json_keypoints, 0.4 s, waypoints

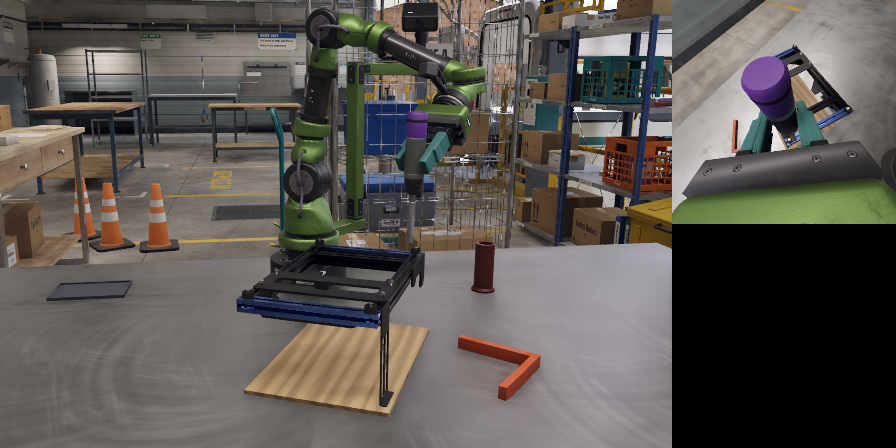R 335 -135 295, -3 -81 -59, -100 2 2, 36. Camera 859 -1052 431, -58 78 -22, 80 60 0
{"arm": {"points": [338.8, -38.0, 365.3, 363.0, -135.9, 294.4, 307.3, -134.6, 295.6]}}

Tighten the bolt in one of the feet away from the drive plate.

{"arm": {"points": [352.3, -41.8, 362.2, 357.9, -138.9, 291.1, 337.6, -138.4, 291.9]}}
